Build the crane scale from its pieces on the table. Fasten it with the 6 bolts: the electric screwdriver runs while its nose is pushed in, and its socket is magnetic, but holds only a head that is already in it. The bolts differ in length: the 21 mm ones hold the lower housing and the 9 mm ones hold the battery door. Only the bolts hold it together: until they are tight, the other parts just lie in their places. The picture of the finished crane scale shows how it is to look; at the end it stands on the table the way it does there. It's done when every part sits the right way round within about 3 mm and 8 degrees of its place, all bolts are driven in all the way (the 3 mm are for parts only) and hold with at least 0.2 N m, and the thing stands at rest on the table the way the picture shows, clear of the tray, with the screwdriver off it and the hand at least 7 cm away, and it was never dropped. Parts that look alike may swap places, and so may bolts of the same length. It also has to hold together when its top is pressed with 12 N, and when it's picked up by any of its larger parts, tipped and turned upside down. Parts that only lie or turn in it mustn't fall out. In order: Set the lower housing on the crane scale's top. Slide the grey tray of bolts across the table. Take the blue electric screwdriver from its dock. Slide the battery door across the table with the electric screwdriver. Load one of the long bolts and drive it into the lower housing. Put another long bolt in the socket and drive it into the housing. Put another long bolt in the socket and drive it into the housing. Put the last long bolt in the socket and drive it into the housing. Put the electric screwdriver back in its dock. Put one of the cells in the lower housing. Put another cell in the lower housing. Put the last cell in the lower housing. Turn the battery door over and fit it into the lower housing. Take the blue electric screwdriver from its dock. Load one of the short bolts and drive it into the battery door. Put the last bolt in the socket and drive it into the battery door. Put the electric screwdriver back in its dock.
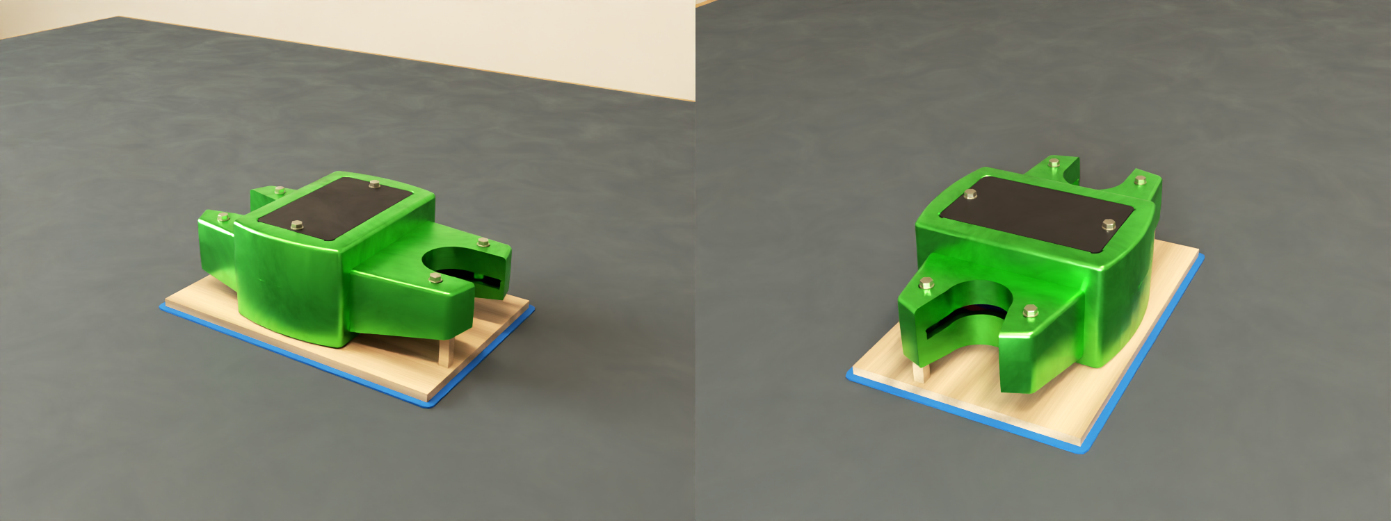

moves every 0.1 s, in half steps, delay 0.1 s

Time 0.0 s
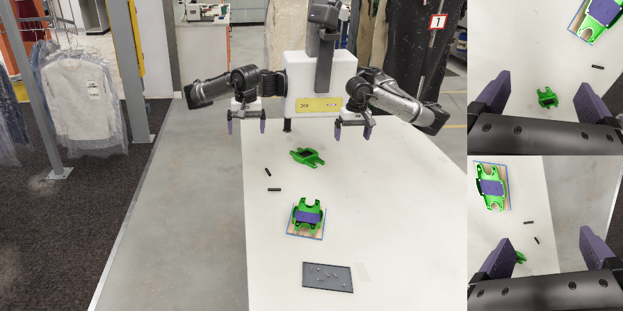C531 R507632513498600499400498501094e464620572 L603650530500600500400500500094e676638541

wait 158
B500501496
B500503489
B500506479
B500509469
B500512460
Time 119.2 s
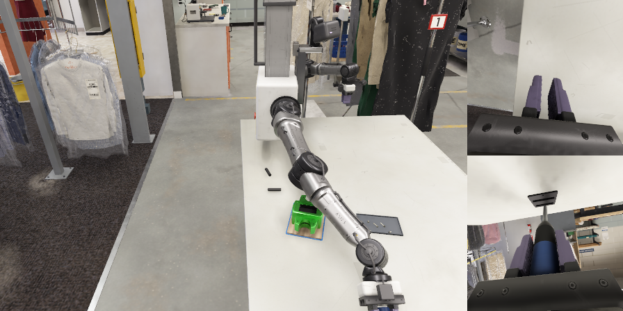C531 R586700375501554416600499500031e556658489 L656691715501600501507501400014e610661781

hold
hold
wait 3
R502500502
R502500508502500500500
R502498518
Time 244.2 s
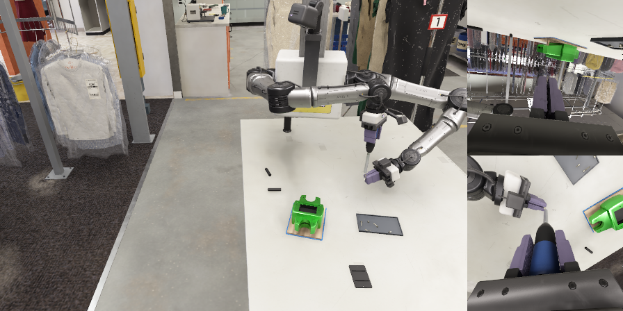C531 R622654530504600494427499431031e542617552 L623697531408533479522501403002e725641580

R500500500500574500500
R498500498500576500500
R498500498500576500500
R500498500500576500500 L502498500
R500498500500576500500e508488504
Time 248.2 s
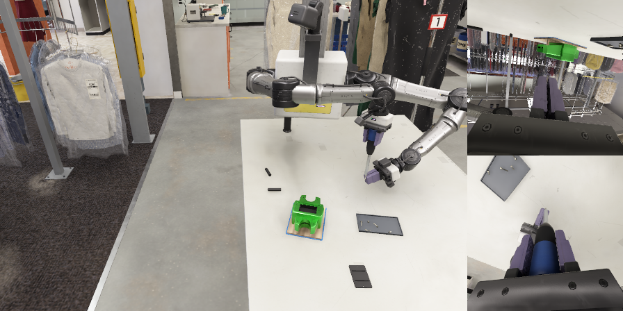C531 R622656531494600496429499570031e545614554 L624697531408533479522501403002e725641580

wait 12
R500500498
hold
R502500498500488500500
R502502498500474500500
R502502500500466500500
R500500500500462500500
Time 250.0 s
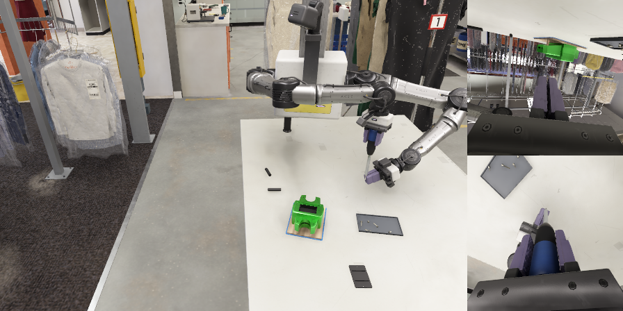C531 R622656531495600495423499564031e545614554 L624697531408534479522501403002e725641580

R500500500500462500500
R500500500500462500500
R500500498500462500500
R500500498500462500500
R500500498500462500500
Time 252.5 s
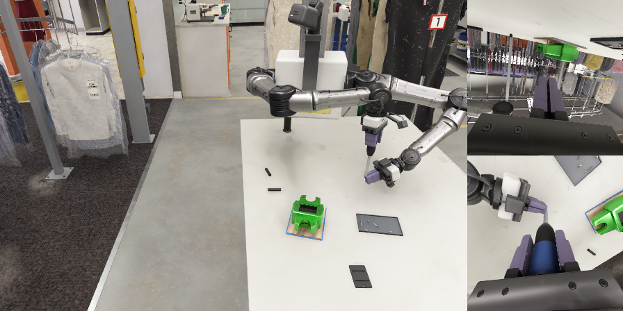C531 R623657530504600494429498429031e543621552 L624697531408534479522501403000e725641580

R500500500
hold
L500498500500500500497
L500498500500500500504
hold
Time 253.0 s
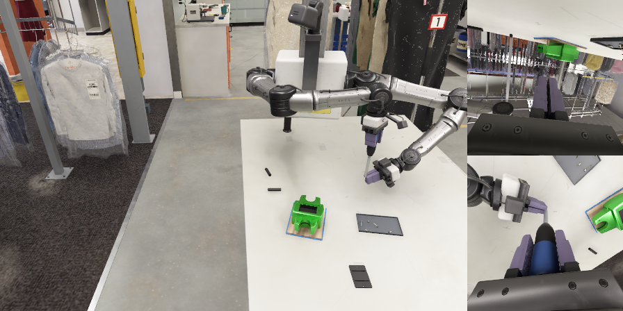C531 R623657530503600494429498430031e543621552 L624697531408534480522501402002e725641580

hold
hold
hold
hold
hold
L500500500500500500515
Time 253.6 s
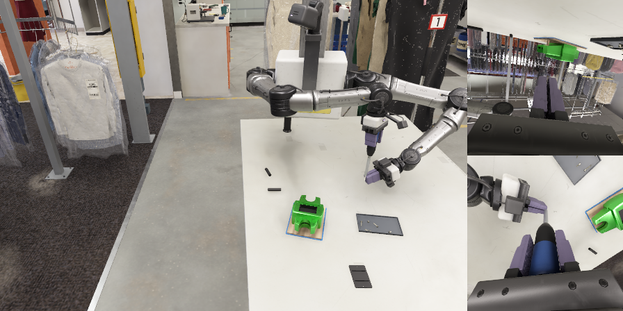C531 R623657530503600494429498430031e543621552 L624697531408534479522501402002e725641580

L500500500500500500511
hold
hold
hold
hold
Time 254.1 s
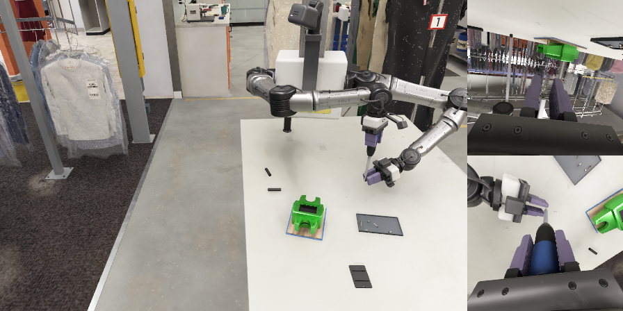C531 R623658530503600494429498430031e543621552 L624697531408534480522501402015e725641580

hold
hold
hold
hold
hold
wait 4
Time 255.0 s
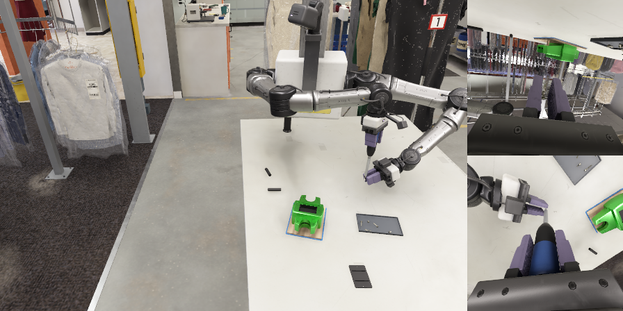C531 R623657530503600494429498430031e543621552 L624697531408534479522501402013e725641580

hold
hold
hold
hold
hold
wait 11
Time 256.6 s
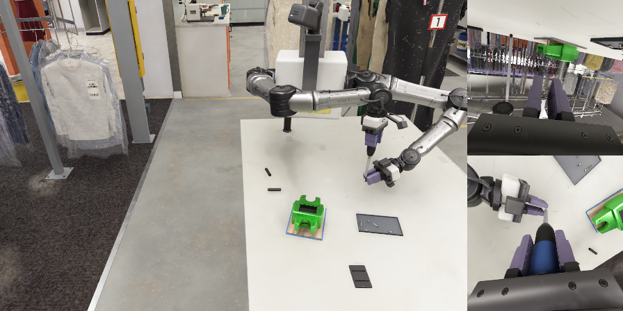C531 R623657530503600494429498430031e543621552 L624697531408534479522501402013e725641580

hold
hold
hold
hold
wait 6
Le502508506
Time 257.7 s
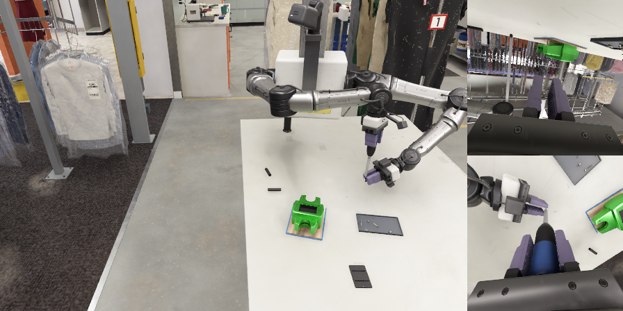C531 R623657530503600494429498430031e543621552 L624697531408534479522501402013e725641580

hold
Le502514510
hold
Le502514510
hold
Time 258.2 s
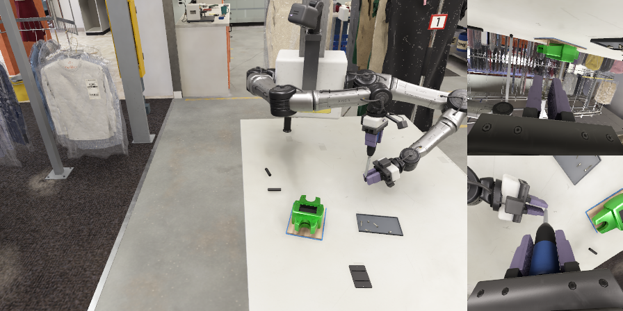C531 R623657530503600494429498430031e543621552 L624697531408534480522501402013e726643582

Le502514510
hold
Le502514510
hold
R500492498 L508500500e504510514
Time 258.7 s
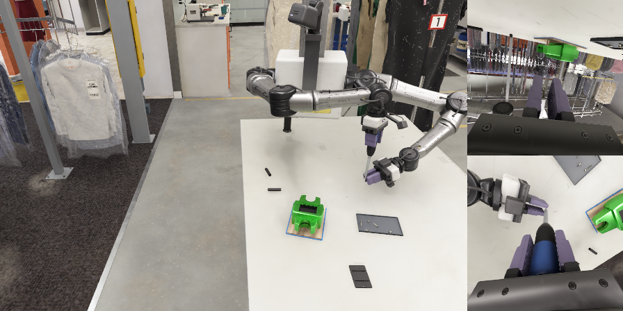C531 R623657530503600494429498430031e543621552 L624697531408534479522501403013e726646584

R500474500 L530498502500498500500
R500462500 L544502506502496496500
R498470498500502500500 L534502500502492492500
R496486498500506500500 L514502494502490490500
R492492496500506500500 L502502490504488488500
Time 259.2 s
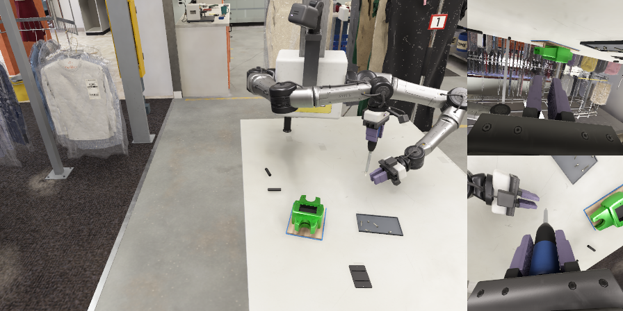C531 R623652530503600494428499431031e543618553 L631697532410537476526501404013e729643589

R490492498500506500500 L502504492504488488500
R492492498500506500500 L504502492504488488500
R494492498500506500500 L506502492504488488500
R494492498500506500500 L504502490504488490500
R492492496500506500500 L504502490504488490500
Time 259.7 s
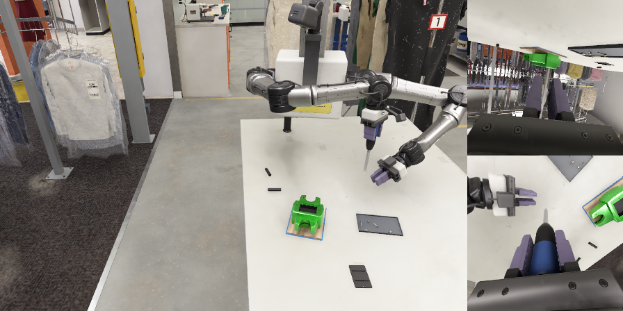C531 R621650529503600494424499435031e542617553 L632698529418548468537501407013e729641588

R490496496500508500500 L500502492506488490500
R490500496500510500500 L500502490506488488500
R488502496500510500500 L498502490506488488500
R488500496500510500500 L500502488506488488500
R488500496500510500500 L500502488506488490500
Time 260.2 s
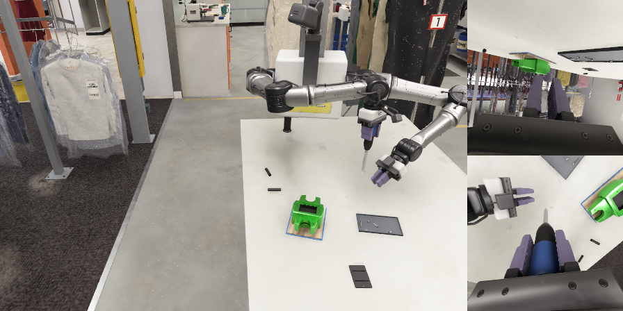C531 R618650528503600494419499441031e540617552 L632699527427557463547501412013e728640587

R488500498500508500500 L500502488506486490500
R488500498500510500500 L498502490506486488500
R478500494500518500500 L496504482512478480500
R464504488500528500500 L494506470522464472500e475514448
R454504486500534500500 L490504462528456466500
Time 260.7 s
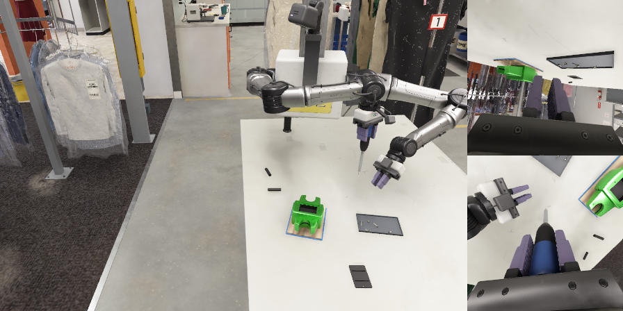C531 R614650527502600493412499452031e536617552 L632700523443570457561501421013e726642583

R452504485500538500500 L488504462532454466500
R454506488500538500500 L488506464536452468500
R456508488500536500500 L490506464540452472500
R454508486500536500500e460498502 L488504460542454476500e431506415
R454506486500538500500 L486504458544454478500
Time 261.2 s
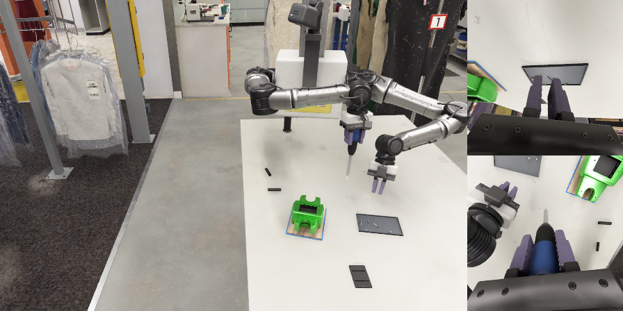C531 R601653524500600493401499484031e526618551 L629701513482593468589501454013e713647563

R454504486500538500500 L482504458546454482500
R456504488500536500500 L482504460546454488500
R456506488500536500500 L484504460546454492500
R456506488500536500500 L484504456546454494500
R454506486500538500500 L482508454548454499500
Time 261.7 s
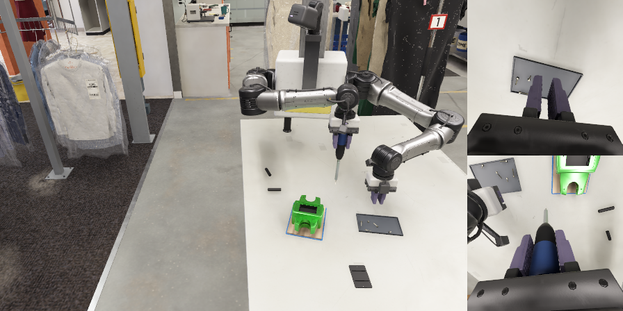C531 R589654521498600493402499518031e516618552 L625702503500600506600501495013e695649545

R454506486500538500500 L482514454546454502500
R454506486500536500500 L486528464536464504500
R458506488500536500500 L494542478522478504500
R460514488500534500500 L498548490510490502500
R462526486500530500500e474508506 L502548496
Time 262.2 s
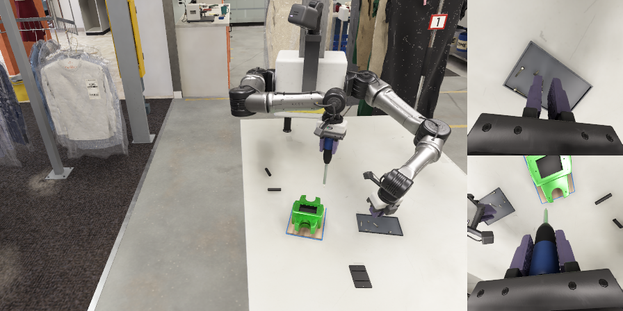C531 R578656518495600494413499550031e507620553 L622709494491593536597499526013e680654537

R474538486500520500500 L502532498e496510502
R488540490 L500514500
R498528494
R500514498
R500500500
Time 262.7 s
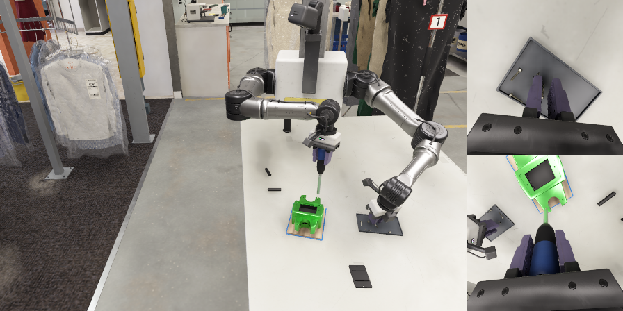C531 R573665515495600495420499560031e502624553 L622714494491593536597499526013e678656537

hold
hold
hold
hold
hold
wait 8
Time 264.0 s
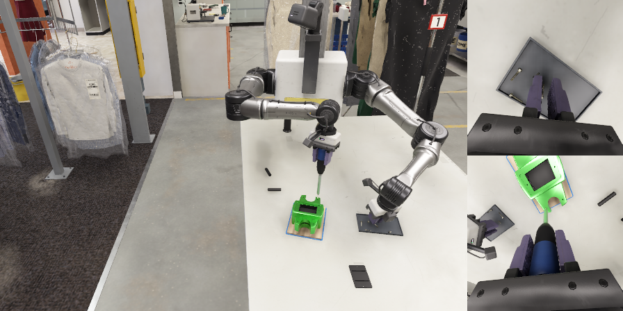C531 R573665515495600495420499559031e502624553 L622714494491593536597499526013e678656537

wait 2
R500500500
R502502500
R502506502
R502508502
R502510500
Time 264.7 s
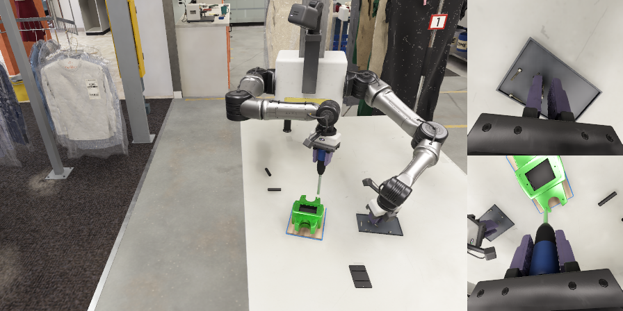C531 R573666515495600495420499559031e503624553 L622714494491593536597499526013e678656537

R500510500
R500510500
R500508500
R502508500
R502508500
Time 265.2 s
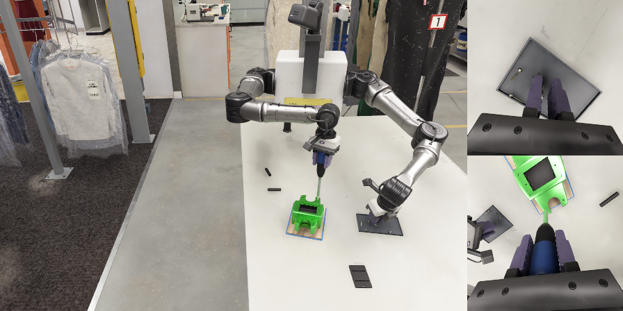C531 R573669516495600495420499559031e503626553 L622714494491593536597499526013e678656537

R500508500
R500508500
R500508500
R500498500
hold
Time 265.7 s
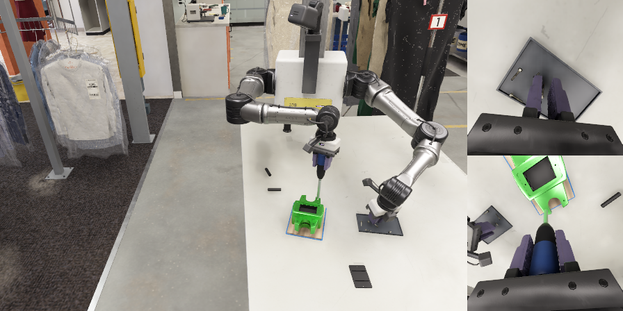C531 R574671516495600495420499559031e503627553 L622714494491593536597499526013e678656537

hold
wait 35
R500502500
R500506500
R498510500
hold
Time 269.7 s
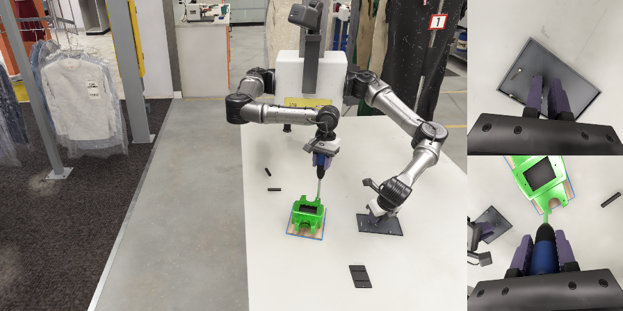C531 R574671516495600495420499559031e502627553 L622714494491593536597499526013e678656537

R498508502
hold
hold
hold
R500508502
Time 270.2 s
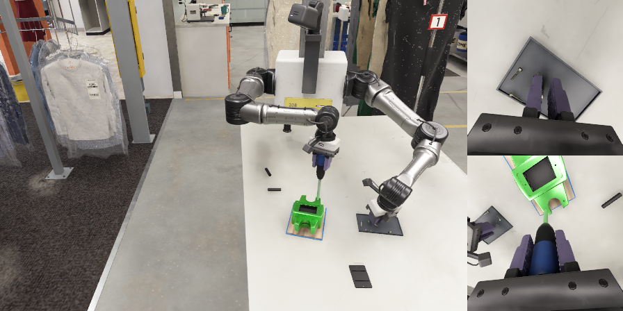C531 R573671515495600494420499559031e502627553 L622714494491593536597499526013e678656537

hold
Re502536498
R500508502
L500504502
L500508502500498500500
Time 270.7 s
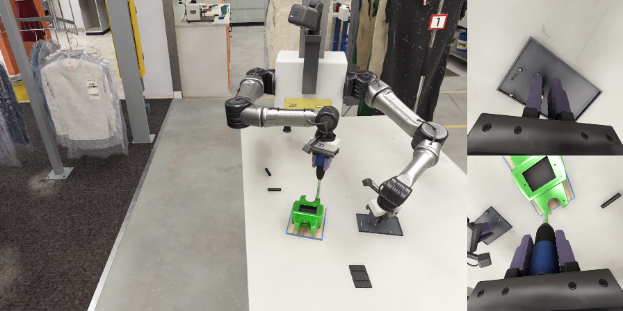C531 R573671516494600494420499559031e502631553 L622714494491593536597499526013e678657537

L500512502
L500512502
R500510502 L500512502
L500512502
hold
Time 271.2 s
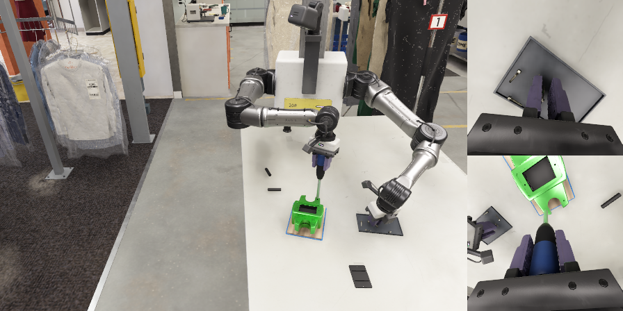C531 R573671516494600494420499559031e502631553 L621717494491593536596499527013e678658538

L500500500
hold
hold
hold
hold
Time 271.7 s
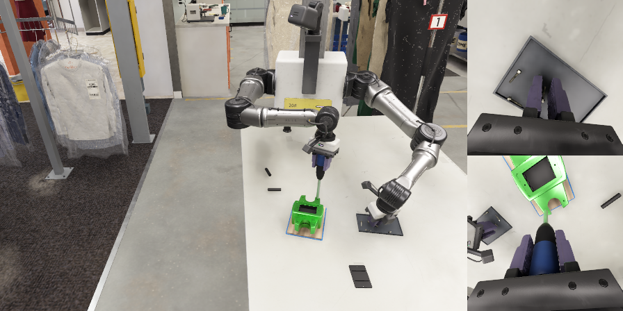C531 R573671516494600494420499559031e502631553 L621717494491593536596499527013e678658538

hold
hold
hold
hold
hold
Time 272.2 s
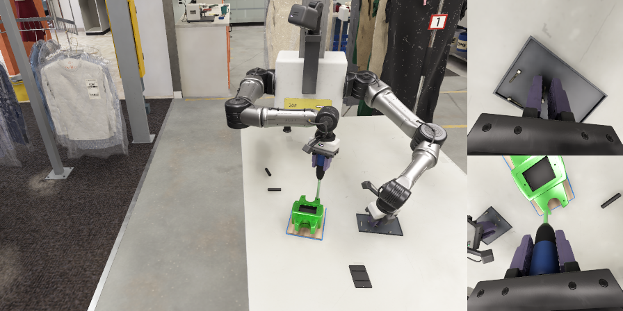C531 R573671516495600494420499559031e502631553 L621717494491593536596499527013e678658538

hold
hold
hold
L502500502500500500495
L500500502
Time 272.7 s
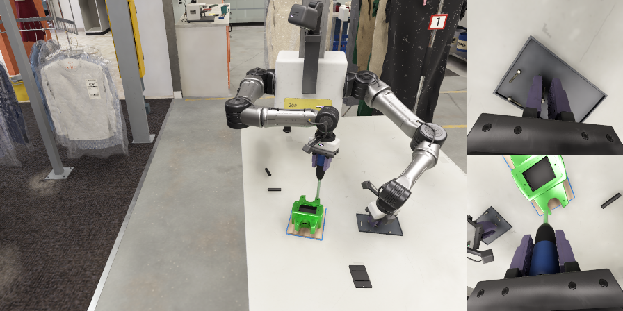C531 R573671516495600494420499559031e502631553 L621717494491593536596499527013e678658538

hold
hold
L500500502500500500497
hold
hold
